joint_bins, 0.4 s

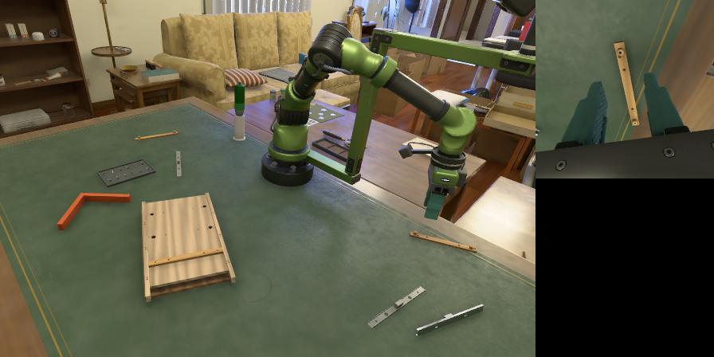R joints -52 43 60 99 -62 71 -10, -40 440 853, -2 4 -100, -89 -45 0, 40. Camera 721 629 1331, -60 -60 -53, -73 69 5

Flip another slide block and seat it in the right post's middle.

158 127 125 184 113 26 190 92
